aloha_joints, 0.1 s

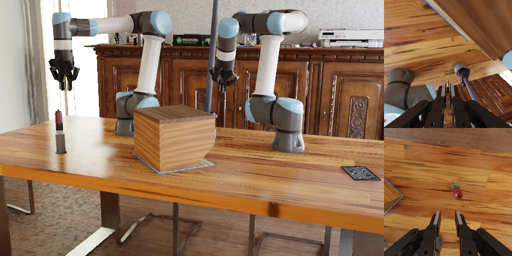R joints -27 -12 108 96 90 -33, 479 -482 302, 0 0 -100, 11 -99 0, 27. L joints 12 -14 107 67 73 1, 287 163 304, -48 -19 -86, -7 -97 25, 6. Camera 1868 602 491, -92 -33 -22, -34 94 0
[0.211, -0.242, 1.866, 1.163, 1.278, 0.011, 0.07, -0.468, -0.213, 1.877, 1.672, 1.577, -0.582, 0.32]

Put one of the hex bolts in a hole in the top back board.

[0.327, -0.149, 1.783, 1.133, 1.194, 0.207, 0.06, -0.469, -0.213, 1.877, 1.671, 1.575, -0.583, 0.32]
